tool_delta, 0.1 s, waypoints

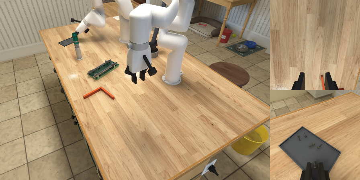R -516 706 1552, -74 67 2, 2 0 100, 11. L 16 502 669, 0 100 0, -83 0 -56, 34. Camera 771, 0 66 76, 100 0 0

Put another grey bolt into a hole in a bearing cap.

R499501502501500501500 L500500500
